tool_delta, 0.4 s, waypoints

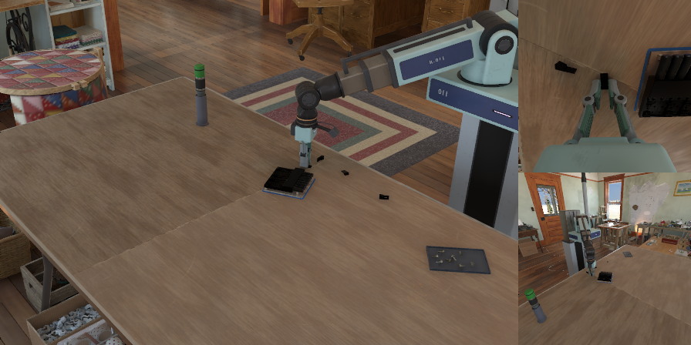R 140 1019 1822, 0 100 0, -36 0 -93, 12. Base. Camera 1040, 0 50 86, 100 1 0

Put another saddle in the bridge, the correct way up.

R482545454500493501497
